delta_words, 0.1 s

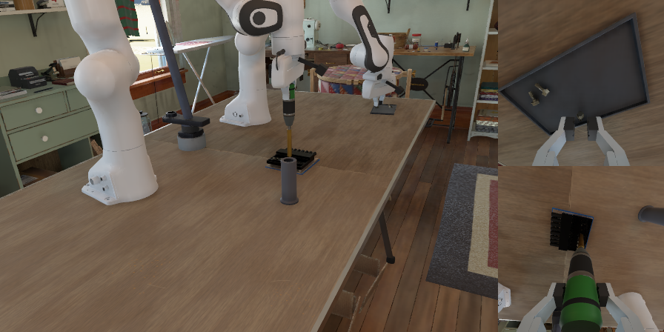R 99 260 1116, 0 100 0, -37 0 -93, 35. L 542 461 1706, 0 100 0, -77 0 -64, 14. Camera 1251, -2 39 92, 100 6 0

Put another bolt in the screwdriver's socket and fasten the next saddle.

R up 1 close 10 L near 1 tipaway 0
